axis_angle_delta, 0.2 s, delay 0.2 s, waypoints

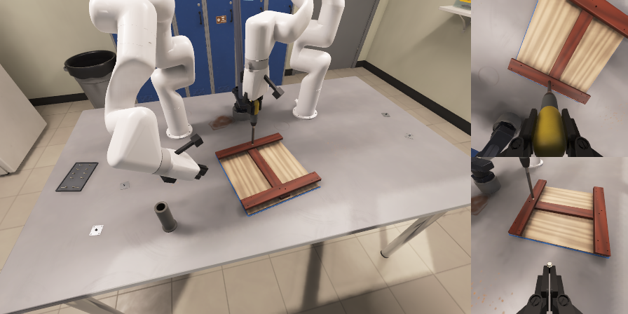R 452 -253 128, -30 63 -72, 90 43 0, 2. L 268 -18 223, 1 0 -100, 61 -79 1, 34. Camera 940 -231 658, -69 14 -71, 22 98 -2

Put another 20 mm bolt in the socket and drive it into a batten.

right position: 0.1 -0.1 0.0; rotation: -0.80 -0.51 -0.32 0.5; gripper: 0.0
left position: 1.9 -1.8 4.7; rotation: 0.94 0.30 0.17 0.2; gripper: 0.0
